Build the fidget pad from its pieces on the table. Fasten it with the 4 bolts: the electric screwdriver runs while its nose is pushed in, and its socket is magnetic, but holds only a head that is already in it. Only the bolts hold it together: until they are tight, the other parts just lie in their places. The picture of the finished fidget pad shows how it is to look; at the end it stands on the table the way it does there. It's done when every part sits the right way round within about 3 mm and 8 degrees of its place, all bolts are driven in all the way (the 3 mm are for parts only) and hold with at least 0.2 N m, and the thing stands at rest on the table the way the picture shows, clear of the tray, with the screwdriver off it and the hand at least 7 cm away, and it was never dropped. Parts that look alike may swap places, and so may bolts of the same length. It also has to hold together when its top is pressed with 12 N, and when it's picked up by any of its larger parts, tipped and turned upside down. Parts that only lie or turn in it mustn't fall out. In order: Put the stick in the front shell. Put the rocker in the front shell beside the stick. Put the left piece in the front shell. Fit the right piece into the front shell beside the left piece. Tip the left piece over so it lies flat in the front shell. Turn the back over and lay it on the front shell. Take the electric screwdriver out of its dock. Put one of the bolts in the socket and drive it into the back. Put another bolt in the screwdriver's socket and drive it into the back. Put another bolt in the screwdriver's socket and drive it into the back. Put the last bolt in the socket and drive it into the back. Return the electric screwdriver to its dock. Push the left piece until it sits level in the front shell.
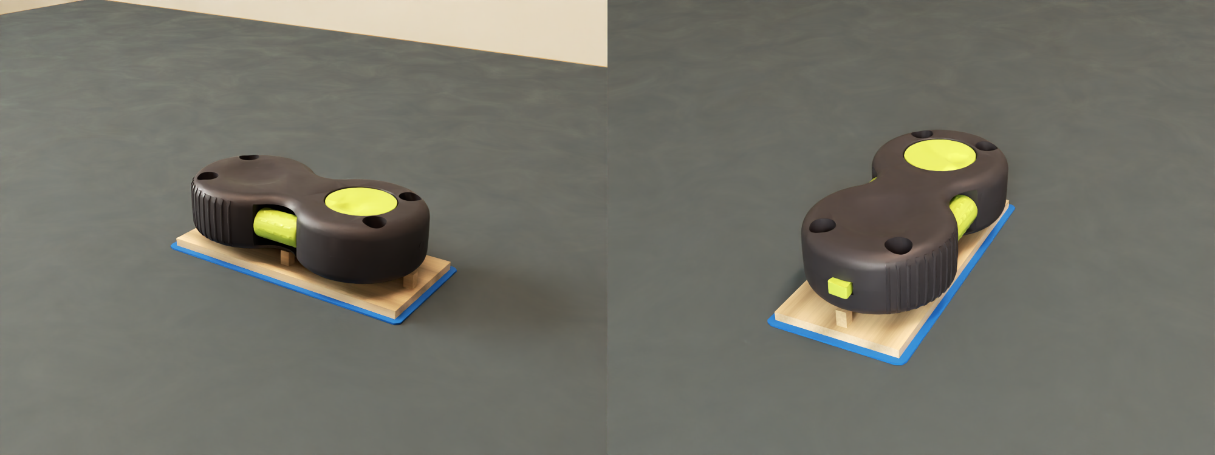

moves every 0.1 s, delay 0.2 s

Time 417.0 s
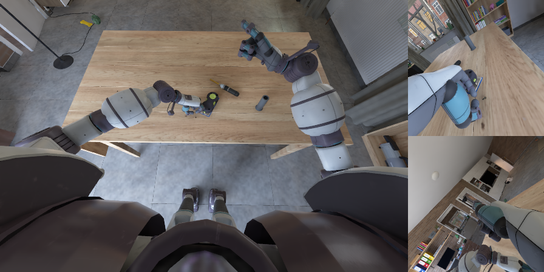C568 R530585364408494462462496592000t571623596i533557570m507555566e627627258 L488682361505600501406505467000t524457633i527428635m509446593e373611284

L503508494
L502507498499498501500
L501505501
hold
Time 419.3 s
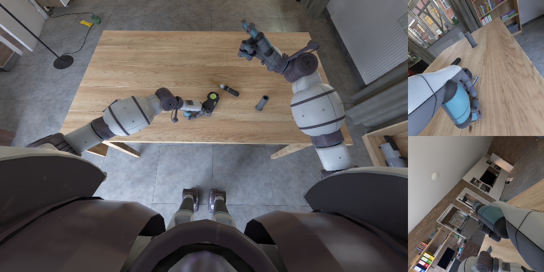C568 R530585364408494462462496592000t571623596i533557570m507555566e627627258 L489685357505600502409505459000t524457633i527428635m509446593e373614280

L493501499
L493500499i500501500
L494500499i500501499
L497499500
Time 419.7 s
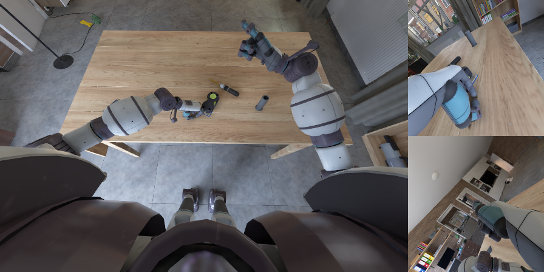C568 R530585364408494462462496592000t571623596i533557570m507555566e627627258 L488685356504600501409504458000t524457633i527426636m509446593e372614279

L498497500
L499495500
L499496500
hold
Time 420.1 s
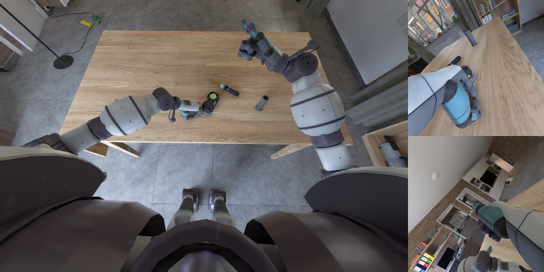C568 R530585364408494462462496592000t571623596i533557570m507555566e627627258 L486685356504600500409504458000t524457633i527427635m509446593e371613278

L500499500
hold
hold
hold
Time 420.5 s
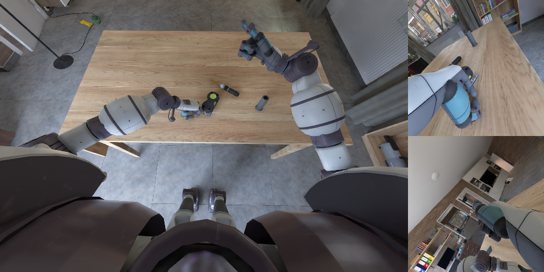C568 R530585364408494462462496592000t571623596i533557570m507555566e627627258 L486684356504600500409504458000t524457633i527427635m509446593e371612279

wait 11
L500500500500501500500
L501500500499502500500
L501500501499505500500
L502499503499509500500
L502499505498512501500
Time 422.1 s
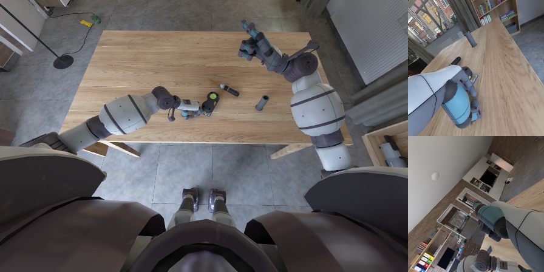C568 R530585364408494462462496592000t571623596i533557570m507555566e627627258 L486684356504600499408504460000t524457633i527427635m509446593e371612279

L504499505498515501500
L504499505497517501500
L504498505497518501500
L504498506497517501500
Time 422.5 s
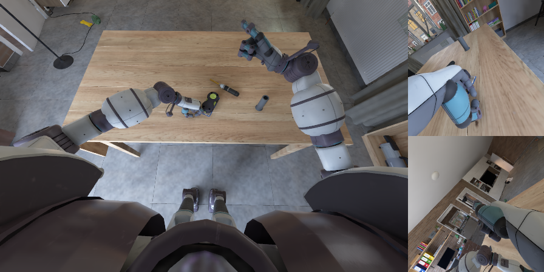C568 R530585364408494462462496592000t571623596i533557570m507555566e627627258 L487683357503600497403502478000t524457633i527427635m509446593e373610285

L504498506497517501500
L505499505497518501500
L506499505497518501500m499499501
L507499505497518501500
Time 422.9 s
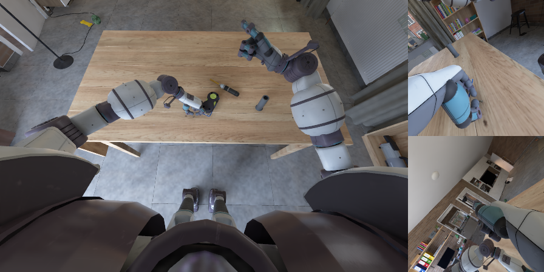C568 R530585364408494462462496592000t571623596i533557570m507555566e628627258 L488683360501600493400501506000t524457633i527427635m509447592e380609296

L508499506497518502500
L509499506497517502500
L508499506497515502500
L506500506497513503500m500498502
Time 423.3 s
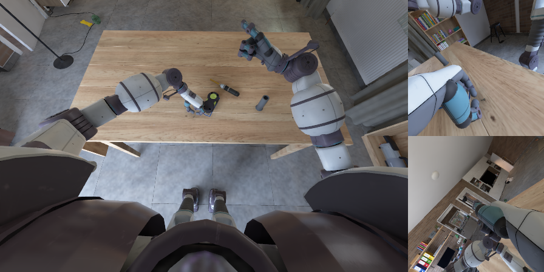C568 R530585364408494462462496592000t571623596i533557571m507555566e628627258 L490682361499600490404502528000t524457633i527428635m508447592e386609301

L504502505498509503500m500499501
L502502503499505503500
hold
L501502501
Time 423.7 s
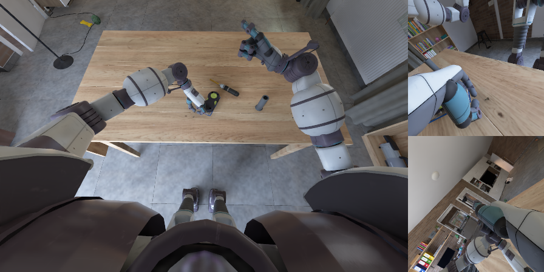C568 R530585364408494462462496592000t571623596i533557571m507555566e627627258 L491681363497599488410502544000t524457633i527427635m508445593e393608308

hold
hold
Lm501500499
hold
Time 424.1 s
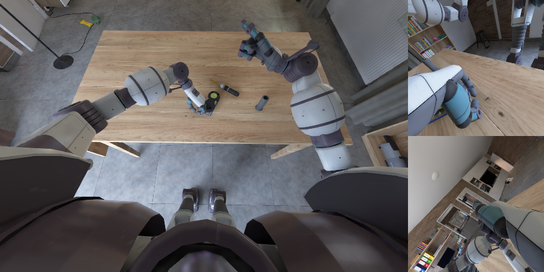C568 R530585364408494462462496592000t571623596i533557570m507555566e627627258 L491682363495599488410501544000t524457633i527427635m508445593e394608309

hold
hold
Lm500501500
hold
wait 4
